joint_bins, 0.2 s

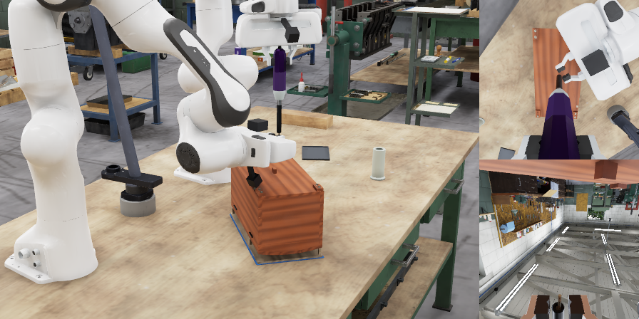R joints 31 -5 -3 153 127 65 25, 437 -19 281, 26 96 -7, -97 26 0, 16. L joints 37 -9 6 109 1 76 -183, 440 -3 467, 4 -4 -100, -72 -69 0, 28. Camera 1131 -1455 757, -46 83 -32, 88 48 -1

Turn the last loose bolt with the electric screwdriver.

129 130 129 126 130 127 128 50 128 128 128 128 128 128 128 0
